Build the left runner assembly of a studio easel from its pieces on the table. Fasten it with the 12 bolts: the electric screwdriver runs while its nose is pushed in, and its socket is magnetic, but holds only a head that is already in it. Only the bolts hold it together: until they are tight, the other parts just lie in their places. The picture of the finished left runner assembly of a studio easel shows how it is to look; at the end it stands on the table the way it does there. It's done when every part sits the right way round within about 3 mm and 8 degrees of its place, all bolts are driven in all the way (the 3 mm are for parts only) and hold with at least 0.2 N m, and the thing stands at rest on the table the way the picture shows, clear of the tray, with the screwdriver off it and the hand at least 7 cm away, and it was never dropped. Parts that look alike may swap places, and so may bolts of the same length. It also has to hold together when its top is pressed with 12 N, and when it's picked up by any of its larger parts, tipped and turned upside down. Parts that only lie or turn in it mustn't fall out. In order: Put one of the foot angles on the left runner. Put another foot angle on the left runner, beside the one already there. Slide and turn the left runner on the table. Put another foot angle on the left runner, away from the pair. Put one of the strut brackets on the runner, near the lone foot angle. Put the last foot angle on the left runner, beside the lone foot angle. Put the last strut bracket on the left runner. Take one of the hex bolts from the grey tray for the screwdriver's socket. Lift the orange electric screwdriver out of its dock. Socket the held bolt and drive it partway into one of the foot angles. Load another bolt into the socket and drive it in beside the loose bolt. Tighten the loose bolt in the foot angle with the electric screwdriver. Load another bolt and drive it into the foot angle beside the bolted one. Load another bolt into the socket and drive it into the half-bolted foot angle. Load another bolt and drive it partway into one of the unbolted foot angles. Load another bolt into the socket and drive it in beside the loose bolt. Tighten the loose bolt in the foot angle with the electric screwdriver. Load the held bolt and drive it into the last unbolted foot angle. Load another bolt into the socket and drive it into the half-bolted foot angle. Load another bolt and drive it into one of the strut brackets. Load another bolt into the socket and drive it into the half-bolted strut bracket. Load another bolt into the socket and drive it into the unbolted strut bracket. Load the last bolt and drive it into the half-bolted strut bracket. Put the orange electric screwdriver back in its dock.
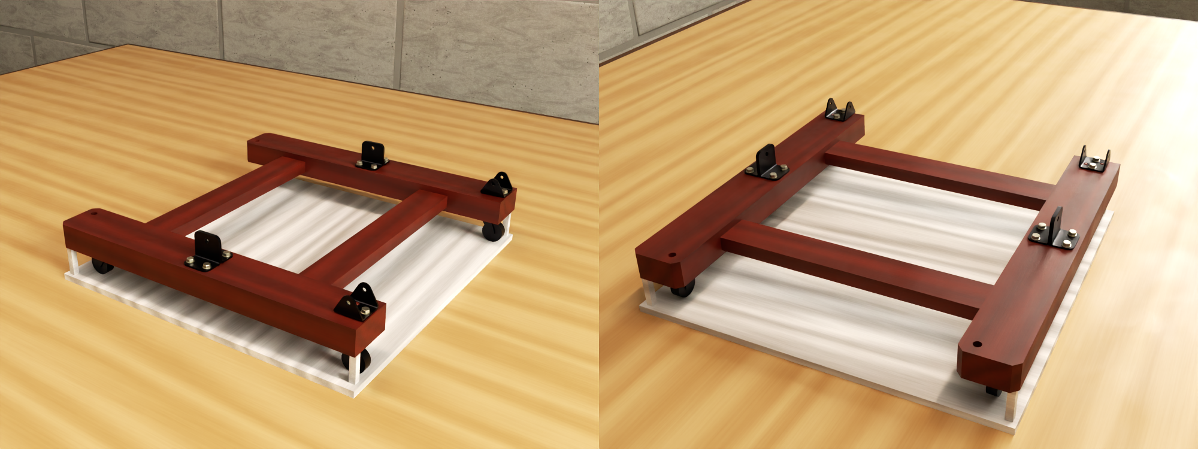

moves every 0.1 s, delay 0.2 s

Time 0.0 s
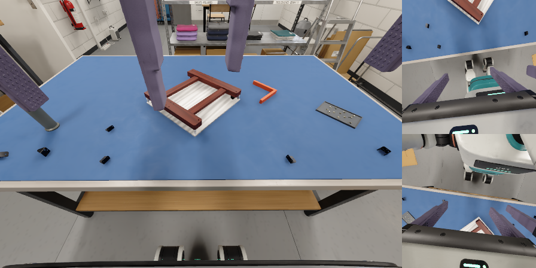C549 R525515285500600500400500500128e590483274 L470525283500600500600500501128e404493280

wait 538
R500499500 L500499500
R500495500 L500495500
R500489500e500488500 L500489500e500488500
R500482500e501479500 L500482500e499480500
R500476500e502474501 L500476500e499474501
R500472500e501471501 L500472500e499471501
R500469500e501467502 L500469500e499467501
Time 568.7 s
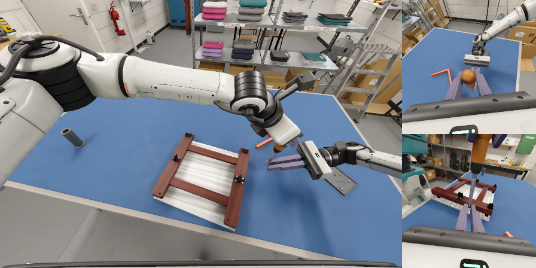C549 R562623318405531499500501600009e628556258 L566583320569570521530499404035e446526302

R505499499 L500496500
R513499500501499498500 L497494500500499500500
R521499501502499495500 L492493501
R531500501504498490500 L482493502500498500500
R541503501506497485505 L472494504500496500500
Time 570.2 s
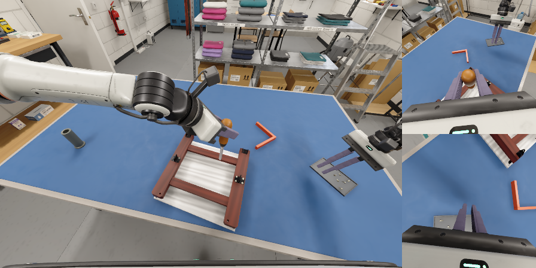C549 R623632319462592499464486592014e633543251 L519582326562570535550499413035e406523295

R545510501502492480500 L450503507500493501500e464501472
R533513500501493485500 L451502507500493501500
R520514500501495490500 L455503506500494500500
R509514501 L459506505499494500500
R503511500500500498500 L469510504499496501500
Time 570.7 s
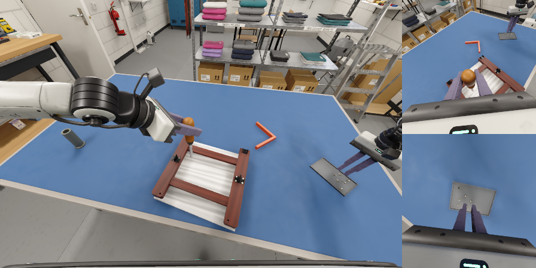C549 R647638319497600499447499585014e633542251 L492583329557570544561500421035e385525280

R500508500 L479512503500497501500
R500505500 L489513502
L495513500
L499510500
L500506500
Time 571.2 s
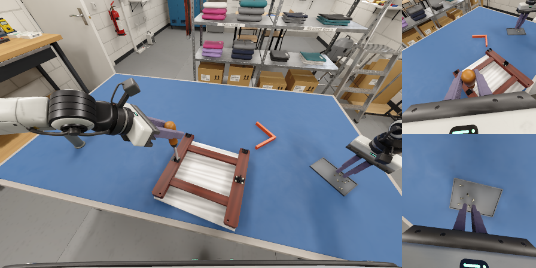C549 R649642320500600499446501584014e632544253 L480589331554570546566500424035e376529270

L500503500
hold
hold
hold
hold
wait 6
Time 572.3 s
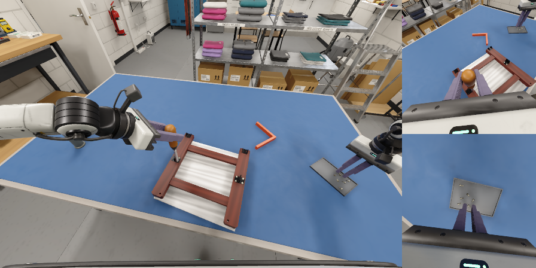C549 R649642320500600500446500584014e632544253 L479592331554570546566500425035e376531270

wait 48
R500501500 L500500500
R500502500 L500501501
R500504500 L500502501
R500505500e499498504 L500502500
R500505500 L500502499e501498501
R500503500e499500501 L500502500
L500502500
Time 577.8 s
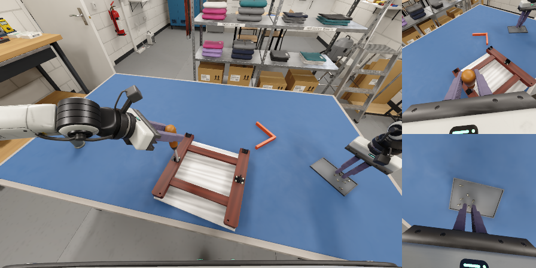C549 R649644320500600500447500584014e632543254 L479593331554570546566500425035e376531270

R500501499 L499502500
hold
L500501500
R500500500500500500493
L500500500
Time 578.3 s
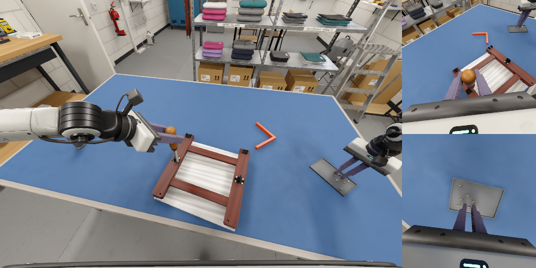C549 R648645319500600500446501584014e632544254 L479595331554570546566499425035e376532271

hold
hold
hold
hold
hold
hold
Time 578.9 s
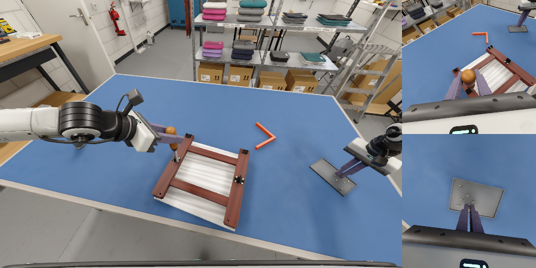C549 R649645319500600499446501584006e632544254 L479595331554570546566500425035e376532271

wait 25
R499500501500499500500
R497500503500496500500
R495500505500493500500
R493500506500490500500
R491500507500487500500
R490500509500486500500
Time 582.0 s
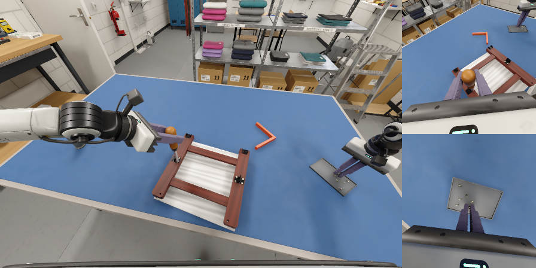C549 R647645321500600500442501581006e631545255 L479595331554570546566500425035e376532271

R490500509500486500500
R491500508500486500500
R491500508500487500500
R492500507500489500500
R495499505500492500504
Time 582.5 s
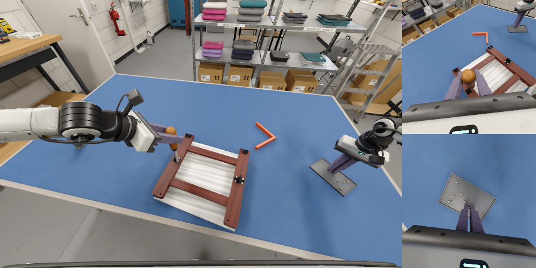C549 R642645325500600500423501564006e630545258 L479595331554570546566500425035e376532271

R498499502500496500500
R499500501
hold
hold
hold
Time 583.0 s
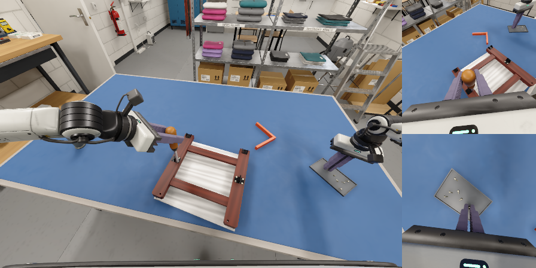C549 R640645327501600500416501554006e629546260 L479595331554570546566500425035e376532271

hold
R500498500
R501496500
R502495503502500499503
R503495505503500499500
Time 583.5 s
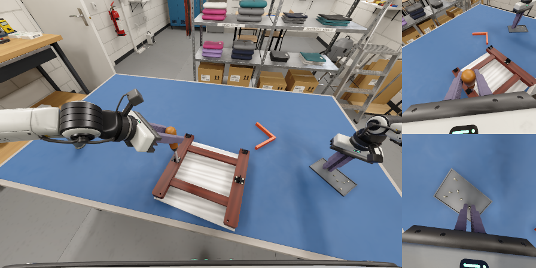C549 R640645327501600500416501554010e629546260 L479595331554570546566500425035e376532271

R504496505503501498500
R504499504
R502500503501500499503
R500500501501500500495
hold
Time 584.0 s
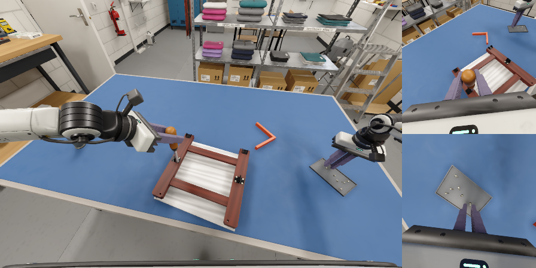C549 R641643329503600503416501554013e630545259 L479595331554570546566500425035e376532271

hold
R500501500500499500504
hold
hold
hold
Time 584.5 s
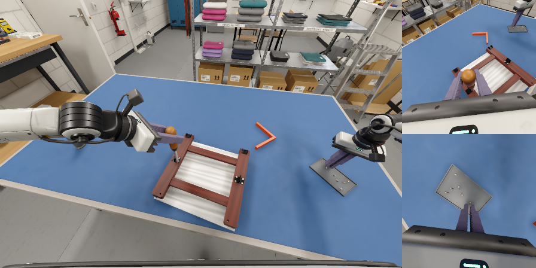C549 R641643330503600504416500554007e630545258 L479595331554570546566500425035e376532271

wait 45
R499500501499495500500
R497500503499488500500
R497502502500489500500
R499504500500495500500
R500505500
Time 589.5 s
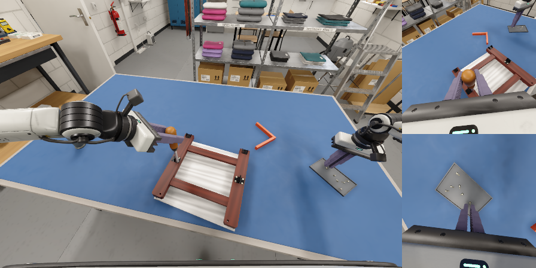C549 R641643330503600504411500546007e629545259 L479595331554570546566500425035e376532271

R500505500
R500504500
hold
hold
R500500500500500500492
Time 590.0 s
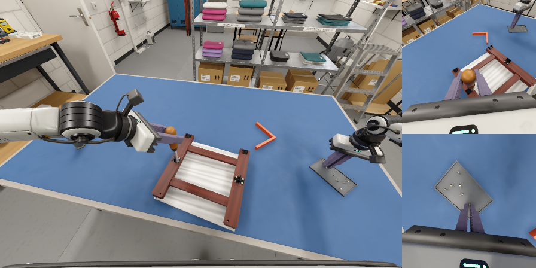C549 R641645330502600504409501542007e629546260 L479595331554570546566500425035e376532271

hold
hold
hold
hold
hold
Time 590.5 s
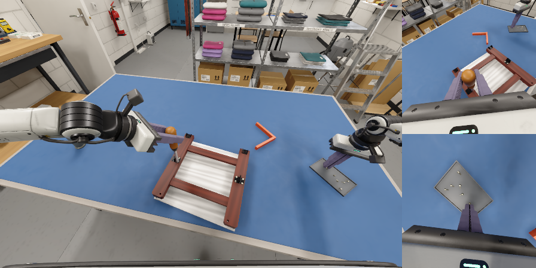C549 R641645330502600504409501542002e629546260 L479595331554570546566500425035e376532271

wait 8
R500498500 L500501500
R499495500 L500503500
R496491500500502502500 L500505500
R491489499500504505500 L500507500
R482488497499507509500
R472489496498511513500 L500505500
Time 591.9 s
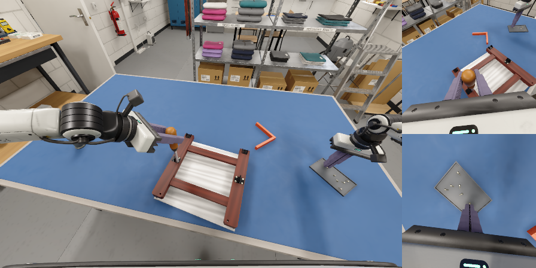C549 R640643330501600504410500543002e630545259 L479595331554570546566500424035e376532271

R463490495497514517500
R457492493495517521500 L500506500
R453492493494518522500
R452492493493517522500e501501497
R452491492491517523500
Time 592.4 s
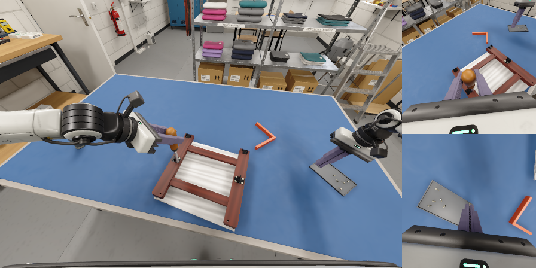C549 R623637328476597502425480563002e631545256 L479596331554570547565500424035e376532271

R453490493490516523500
R454490493489515523500
R454490493487515523500
R454489493486514522500
R453489493485512522500 L499506501
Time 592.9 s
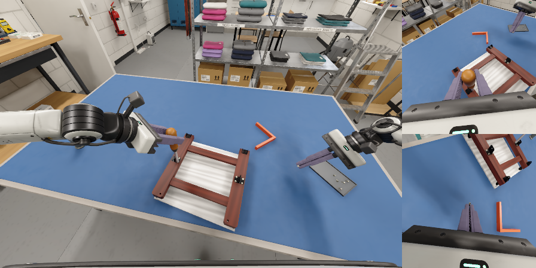C549 R597632323439579501460468586002e631547255 L479596331554570547565500424035e376532271

R454489492484510522500e496510506
R457490493484509521500
R463490494485508518500
R470492495487506515500 L500505500
R479495497491504511500
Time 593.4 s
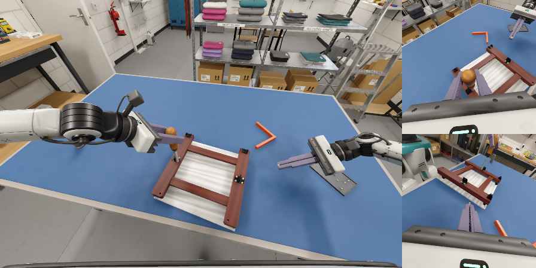C549 R572626319412548499491486599002e629552257 L479595332554570546565500424035e376532271

R487497498495502507500
R494498500498501504500
R498500500499500501500
hold
hold
